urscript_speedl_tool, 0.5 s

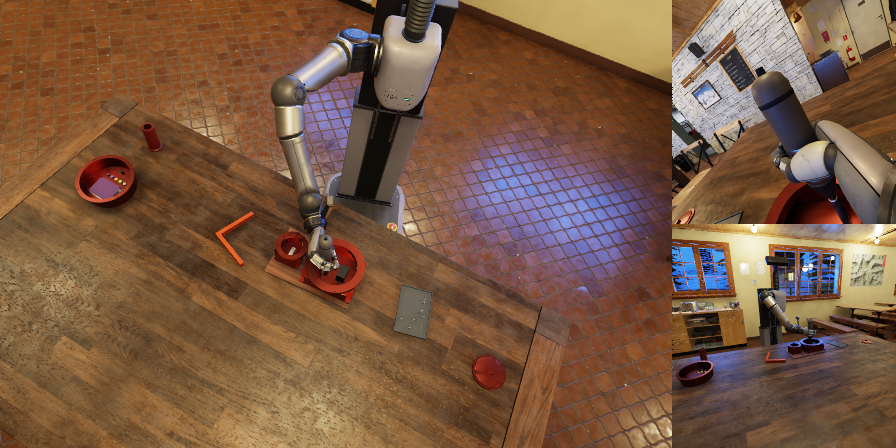R 104 1015 492, 77 17 -61, -62 2 -78, 0, tips 13 41 101, 17 45 103, 4 42 102, -10 41 101. Base. Camera 1168, 9 85 52, 100 -10 0

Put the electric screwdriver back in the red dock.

speedl(in_tool([0.050, 0.005, -0.005, 0.00, 0.00, 0.00]), a=5)
rq_move(255)
set_thumb([0.000, 0.000, 0.000])
set_index([0.000, 0.000, 0.000])
set_middle([0.000, 0.000, 0.000])
set_ring([0.000, 0.000, 0.000])
set_base([0.000, 0.000, 0.000])
